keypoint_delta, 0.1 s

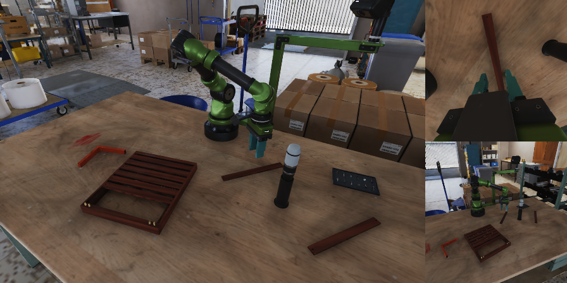R 162 483 685, 0 100 0, 33 0 -94, 40. Camera 586, 0 54 84, 100 -1 0

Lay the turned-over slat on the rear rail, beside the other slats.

R500501500501500495498500504
